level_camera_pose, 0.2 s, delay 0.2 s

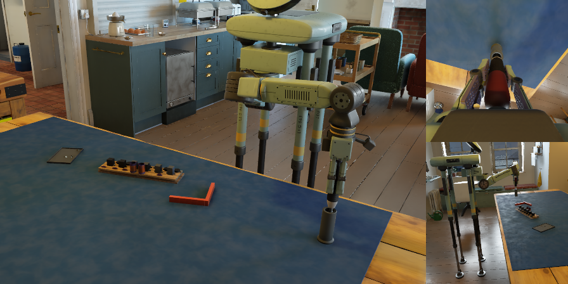R 347 525 1024, 1 100 1, 23 -1 97, 30. Base. Camera 707, 1 37 93, 100 -2 0
R587631506501600501523499597030 B500500500

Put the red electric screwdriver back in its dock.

R586632506501600501523499597001
